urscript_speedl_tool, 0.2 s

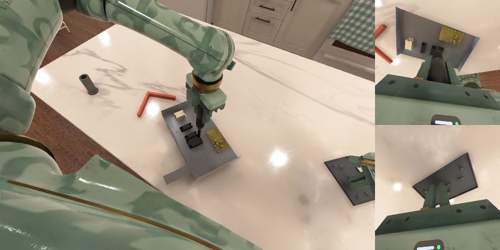R 540 572 137, 9 100 -1, 9 0 100, 9. L 42 415 297, -1 100 0, 51 0 -86, 34. Base. Head 28 58. Camera 599, 0 85 53, 100 0 0

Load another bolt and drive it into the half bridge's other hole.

speedl(in_tool([0.000, 0.000, 0.000, 0.00, 0.00, 0.00]), a=5) # right
rq_move(232) # right
speedl(in_tool([0.000, 0.000, 0.000, 0.00, 0.00, 0.00]), a=5) # left
rq_move(198) # left
set_base([0.000, 0.000, 0.00])
set_head([0.00, 0.00])
